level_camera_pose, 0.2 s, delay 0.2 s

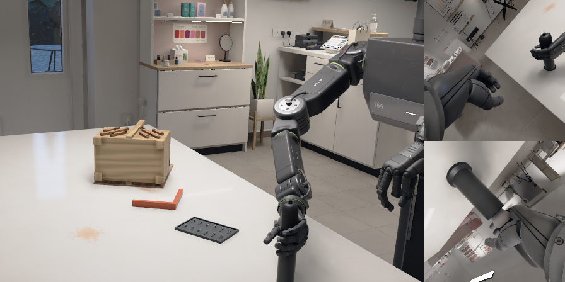R 152 504 1056, -73 10 -68, 68 23 -69, 18, tips 12 23 105, 18 57 105, 3 51 105, -10 50 102, -23 52 92. L 346 350 928, -1 100 0, 95 0 31, 16, tips 13 -25 104, 20 -54 105, 5 -54 106, -8 -34 55, -18 -33 49. Base. Camera 622, 1 26 97, 100 -4 0
R538626514427510432568523431018t500500500i500500500m500500500r500500500l500500500 L587587482499600500595500531016t500500500i500500500m500500500r500500500l500500500 B500500500

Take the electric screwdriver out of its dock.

R538626514427510432568523431012t500502500i500499500m500493500r500492500l500493500 L586587482499600500595500531016i500501500r500500499l500500499
